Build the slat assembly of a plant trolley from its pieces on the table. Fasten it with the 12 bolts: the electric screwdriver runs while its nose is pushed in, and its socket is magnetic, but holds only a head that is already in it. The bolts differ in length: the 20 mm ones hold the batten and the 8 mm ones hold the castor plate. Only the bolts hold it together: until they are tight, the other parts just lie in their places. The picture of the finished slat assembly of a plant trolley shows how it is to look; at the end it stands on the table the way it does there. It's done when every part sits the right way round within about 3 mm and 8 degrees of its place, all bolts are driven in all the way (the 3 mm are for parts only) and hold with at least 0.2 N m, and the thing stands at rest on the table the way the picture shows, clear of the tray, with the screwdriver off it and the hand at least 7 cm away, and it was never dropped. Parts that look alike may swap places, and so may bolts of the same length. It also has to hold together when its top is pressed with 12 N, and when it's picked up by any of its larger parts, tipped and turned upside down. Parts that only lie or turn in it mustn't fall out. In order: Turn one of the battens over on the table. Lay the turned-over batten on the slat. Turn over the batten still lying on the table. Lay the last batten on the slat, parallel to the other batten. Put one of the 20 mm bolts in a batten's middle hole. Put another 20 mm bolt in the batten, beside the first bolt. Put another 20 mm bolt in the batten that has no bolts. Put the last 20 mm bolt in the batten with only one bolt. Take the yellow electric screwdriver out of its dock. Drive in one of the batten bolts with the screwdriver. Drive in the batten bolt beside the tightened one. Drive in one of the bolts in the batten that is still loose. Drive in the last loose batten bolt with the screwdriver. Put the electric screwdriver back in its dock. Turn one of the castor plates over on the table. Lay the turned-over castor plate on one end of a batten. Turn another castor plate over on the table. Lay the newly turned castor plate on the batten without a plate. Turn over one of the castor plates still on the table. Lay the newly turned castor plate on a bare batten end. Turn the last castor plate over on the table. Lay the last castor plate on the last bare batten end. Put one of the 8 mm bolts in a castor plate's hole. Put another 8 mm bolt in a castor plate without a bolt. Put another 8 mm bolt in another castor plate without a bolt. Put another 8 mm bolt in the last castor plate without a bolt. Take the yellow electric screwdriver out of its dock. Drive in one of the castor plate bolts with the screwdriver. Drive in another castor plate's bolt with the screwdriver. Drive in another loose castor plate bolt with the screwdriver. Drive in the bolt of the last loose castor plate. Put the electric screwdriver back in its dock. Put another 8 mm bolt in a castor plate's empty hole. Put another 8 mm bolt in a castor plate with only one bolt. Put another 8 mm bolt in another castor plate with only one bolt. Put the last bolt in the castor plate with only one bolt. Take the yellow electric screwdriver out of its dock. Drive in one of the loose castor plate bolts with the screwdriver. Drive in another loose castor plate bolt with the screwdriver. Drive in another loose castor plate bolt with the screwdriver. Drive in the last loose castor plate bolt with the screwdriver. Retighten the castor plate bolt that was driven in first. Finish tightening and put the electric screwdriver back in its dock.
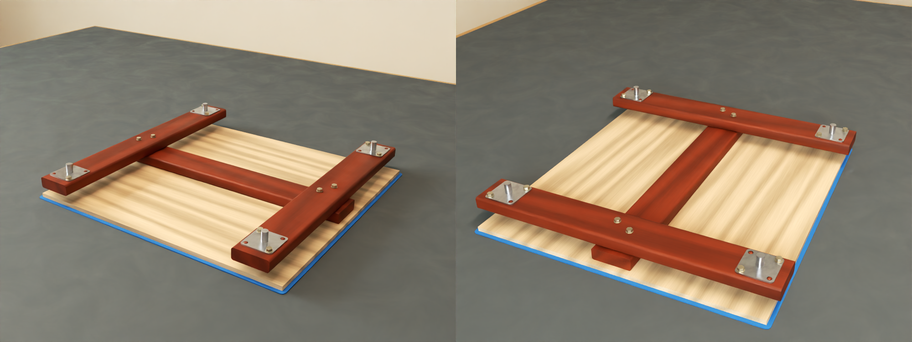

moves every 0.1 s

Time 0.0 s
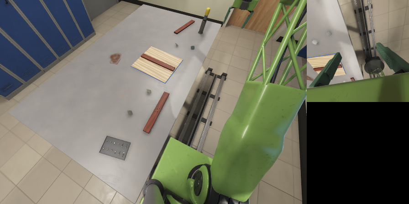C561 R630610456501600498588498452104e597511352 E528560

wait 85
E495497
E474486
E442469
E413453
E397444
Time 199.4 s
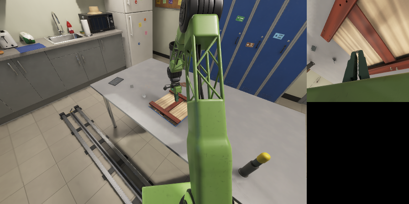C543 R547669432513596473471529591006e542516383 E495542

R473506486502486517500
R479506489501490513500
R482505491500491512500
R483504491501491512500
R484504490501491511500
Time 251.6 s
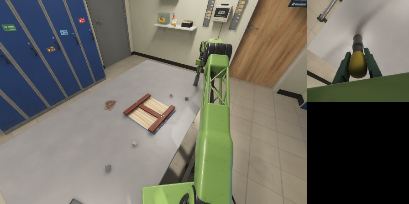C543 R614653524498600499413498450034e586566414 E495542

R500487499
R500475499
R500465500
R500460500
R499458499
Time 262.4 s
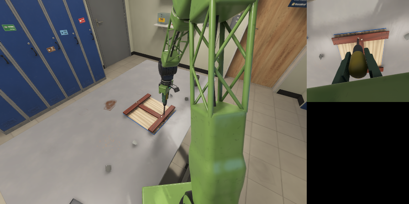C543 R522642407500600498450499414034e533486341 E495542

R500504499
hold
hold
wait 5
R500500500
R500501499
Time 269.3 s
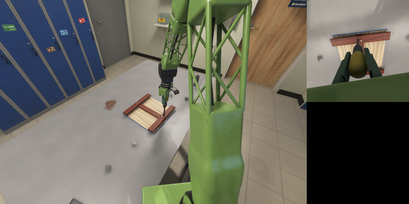C543 R522646407500600498450498413034e533487344 E495542

hold
R500503500
hold
hold
hold
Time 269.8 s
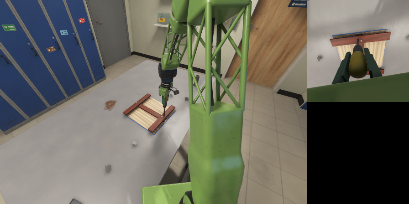C543 R522646407500600498450498413034e533487344 E495542

R500503500
hold
hold
R500503499
hold
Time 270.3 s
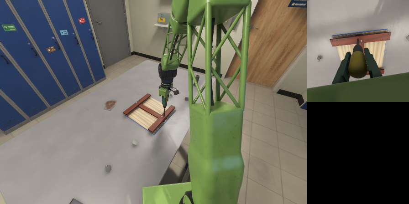C543 R522646407500600498450499414034e533487344 E495542

hold
R500503500
hold
hold
hold
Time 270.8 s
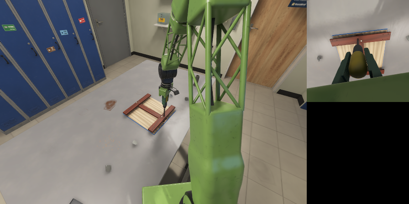C543 R522646407500600498450498413034e533487344 E495542

R500503500
hold
hold
hold
hold
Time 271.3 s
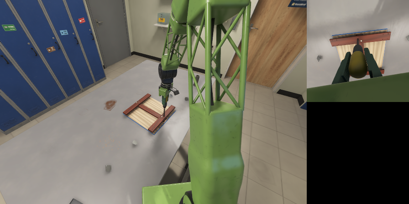C543 R522646407500600498450498413034e533488344 E495542

hold
hold
hold
hold
R500503500
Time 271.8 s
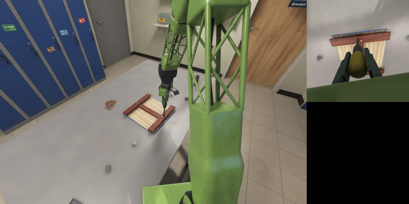C543 R522646407500600498450498413034e533488344 E495542

hold
hold
R500503499
hold
hold
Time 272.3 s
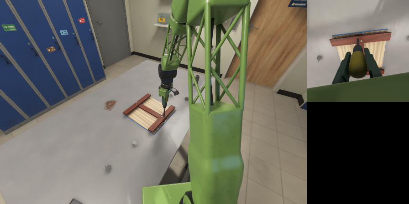C543 R522647407500600498450499413034e533488345 E495542

hold
hold
hold
hold
hold
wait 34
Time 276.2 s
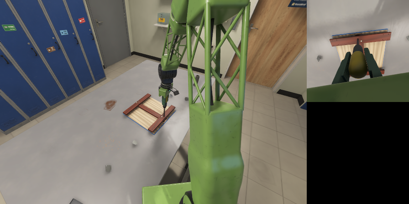C543 R522647407500600498450499413034e533488345 E495542

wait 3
R500501500
R500499500
R500498499
R500496499
R500493499
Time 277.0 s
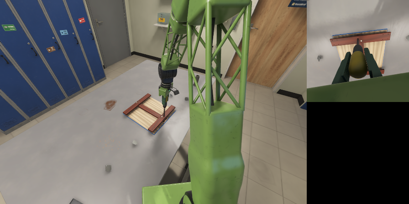C543 R522646406500600499450499413034e533487343 E495542

R500489500
R498486502
R494482504
R491486503
R492499502
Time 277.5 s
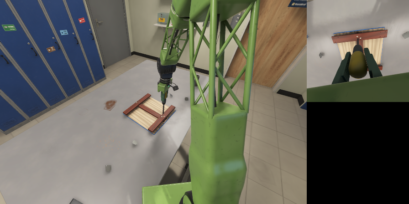C543 R520638407500600498450498414034e533485339 E495542

R495507503
hold
R500500500
hold
hold
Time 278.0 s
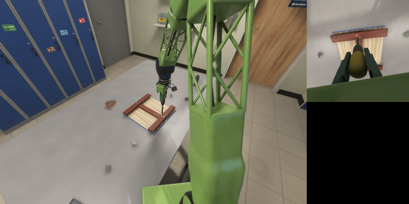C543 R518641408500600498450498414034e532486340 E495542

hold
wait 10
R500499499
R499499495
R497499490
R497502491
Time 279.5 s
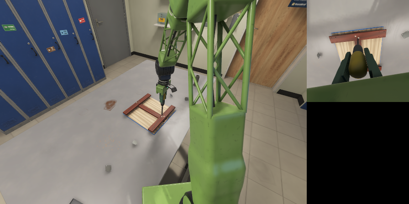C543 R518641406500600498450499414034e531485339 E495542

R499505496
R500505499
R500501500
hold
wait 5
R500500500
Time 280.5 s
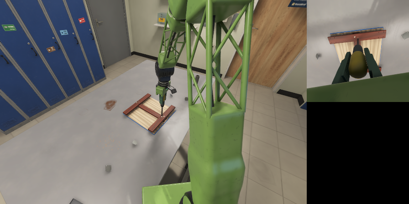C543 R518642405500600498450498414034e531486340 E495542

R500501500
hold
R500500500
R500501500
hold
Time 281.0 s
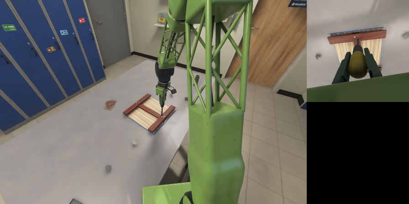C543 R518643405500600498450498414034e531486341 E495542

R500501500
hold
hold
R500500499
hold
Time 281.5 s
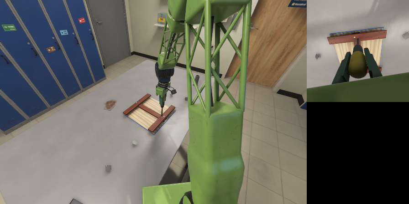C543 R518644405500600498450498414034e531486341 E495542

R500500500
R500500500
hold
R500500500
R500500500
